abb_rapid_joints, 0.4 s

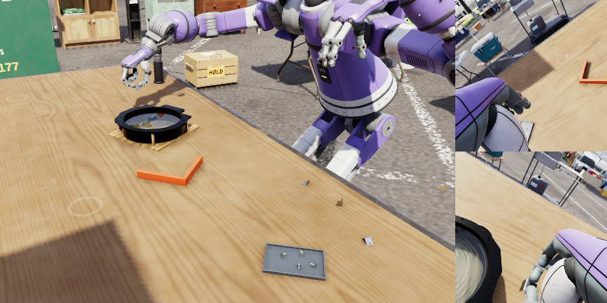R joints 87 64 -52 103 55 -63 43, 590 -302 102, 5 10 -99, 100 -7 5, 0, tips 17 35 106, 19 56 107, 6 44 68, -10 41 61. L joints 28 81 57 130 94 -105 34, 351 359 328, 0 0 -100, -100 0 0, 96, tips 15 12 123, 21 -106 124, 4 -106 125, -13 -107 122. Torso joints 333. Base. Camera 1010 962 531, -47 -76 -45, -85 52 2
T_ROB_R: MoveAbsJ [86.8,63.9,-52.4,103.1,55.5,-63.5,42.7], vmax, fine, tool0;
T_ROB_R: g_MoveTo 0.0;
T_ROB_R: Set_thumb [17.3,34.6,105.9];
T_ROB_R: Set_index [18.7,55.5,107.2];
T_ROB_R: Set_middle [6.5,43.5,68.4];
T_ROB_R: Set_ring [-10.1,41.4,60.6];
T_ROB_L: MoveAbsJ [28.0,81.3,56.5,130.2,94.4,-105.2,34.1], vmax, fine, tool0;
T_ROB_L: g_MoveTo 96.0;
T_ROB_L: Set_thumb [15.0,12.0,123.1];
T_ROB_L: Set_index [21.1,-105.7,124.2];
T_ROB_L: Set_middle [4.0,-106.2,125.3];
T_ROB_L: Set_ring [-12.6,-106.9,121.5];
Set_torso [333.1];
Set_base [0.0,0.0,0.0];

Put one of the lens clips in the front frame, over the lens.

T_ROB_R: MoveAbsJ [89.5,58.2,-57.7,106.9,45.7,-70.0,48.5], vmax, fine, tool0;
T_ROB_R: g_MoveTo 0.3;
T_ROB_R: Set_thumb [17.4,35.7,105.4];
T_ROB_R: Set_index [18.5,54.1,106.4];
T_ROB_R: Set_middle [6.4,43.6,68.9];
T_ROB_R: Set_ring [-10.1,41.0,61.3];
T_ROB_L: MoveAbsJ [28.3,81.7,56.8,129.9,94.8,-105.3,34.2], vmax, fine, tool0;
Set_torso [330.4];
Set_base [0.0,-0.2,0.0];
